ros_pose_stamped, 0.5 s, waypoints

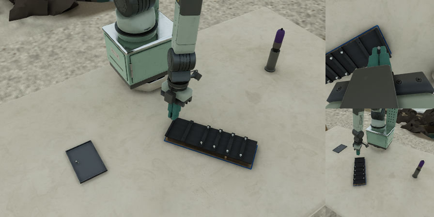R 330 -77 97, 4 -14 -99, -95 -31 0, 6. Camera 944 -500 898, -59 36 -72, 53 85 -1
pose: {position: {x: 0.3302, y: -0.0767, z: 0.0973}, orientation: {x: 0.808, y: -0.585, z: 0.057, w: 0.043}}
gripper: {position: 0.0060}

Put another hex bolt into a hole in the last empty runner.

pose: {position: {x: 0.3422, y: -0.0111, z: 0.0789}, orientation: {x: 0.862, y: -0.471, z: 0.165, w: 0.093}}
gripper: {position: 0.0000}
